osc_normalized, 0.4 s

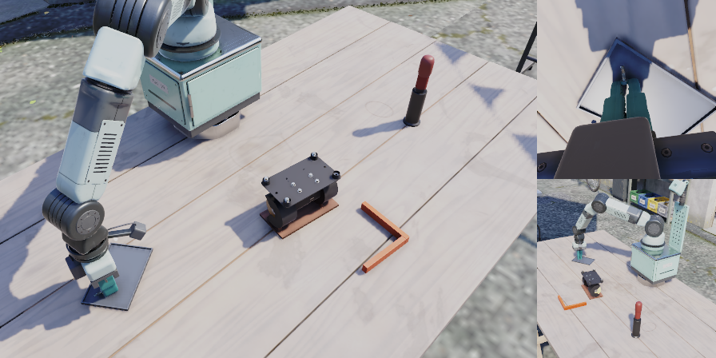R 298 -495 16, 0 0 -100, -98 18 0, 7. Camera 879 -612 814, -51 49 -71, 70 71 -1

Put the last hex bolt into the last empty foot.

[0.017, 0.026, 0.092, 0.009, -0.011, 0.000, 1.00]
